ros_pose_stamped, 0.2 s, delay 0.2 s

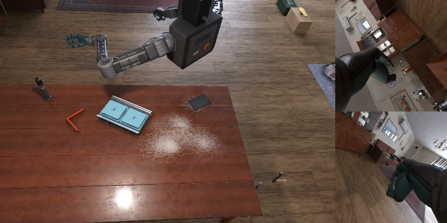R 619 -261 149, 42 0 -91, 91 0 42, 3, tips 17 34 106, 18 60 108, 6 43 74, -10 40 66. L 598 558 266, 16 98 -8, -98 16 7, 33, tips 16 -35 123, 20 -76 129, 4 -89 125, -12 -97 121. Base. Camera -808 1083 1419, 39 -45 -80, -68 -73 8
right_pose: {position: {x: 0.6190, y: -0.2611, z: 0.1491}, orientation: {x: 0.691, y: 0.690, z: 0.154, w: 0.152}}
right_gripper: {position: 0.0026}
right_thumb: {thumb_x: 0.0173, thumb_y: 0.0342, thumb_z: 0.1062}
right_index: {index_x: 0.0182, index_y: 0.0601, index_z: 0.1079}
right_middle: {middle_x: 0.0063, middle_y: 0.0435, middle_z: 0.0739}
right_ring: {ring_x: -0.0099, ring_y: 0.0405, ring_z: 0.0661}
left_pose: {position: {x: 0.5984, y: 0.5576, z: 0.2660}, orientation: {x: -0.456, y: 0.574, z: 0.459, w: 0.502}}
left_gripper: {position: 0.0328}
left_thumb: {thumb_x: 0.0164, thumb_y: -0.0349, thumb_z: 0.1230}
left_index: {index_x: 0.0203, index_y: -0.0763, index_z: 0.1288}
left_middle: {middle_x: 0.0040, middle_y: -0.0890, middle_z: 0.1255}
left_ring: {ring_x: -0.0120, ring_y: -0.0969, ring_z: 0.1211}
base: {forward: 0.0000, left: 0.0000, turn_left: 0.000}

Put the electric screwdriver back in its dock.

right_pose: {position: {x: 0.6193, y: -0.2611, z: 0.1493}, orientation: {x: 0.690, y: 0.690, z: 0.154, w: 0.152}}
right_gripper: {position: 0.0024}
right_thumb: {thumb_x: 0.0174, thumb_y: 0.0349, thumb_z: 0.1065}
right_index: {index_x: 0.0180, index_y: 0.0594, index_z: 0.1080}
right_middle: {middle_x: 0.0063, middle_y: 0.0435, middle_z: 0.0740}
right_ring: {ring_x: -0.0099, ring_y: 0.0405, ring_z: 0.0662}
left_pose: {position: {x: 0.5995, y: 0.4758, z: 0.3098}, orientation: {x: -0.424, y: 0.590, z: 0.426, w: 0.540}}
left_gripper: {position: 0.0681}
left_thumb: {thumb_x: 0.0150, thumb_y: -0.0059, thumb_z: 0.1246}
left_index: {index_x: 0.0209, index_y: -0.0876, index_z: 0.1255}
left_middle: {middle_x: 0.0040, middle_y: -0.0879, middle_z: 0.1258}
left_ring: {ring_x: -0.0130, ring_y: -0.0879, ring_z: 0.1216}
base: {forward: 0.0001, left: 0.0000, turn_left: 0.000}
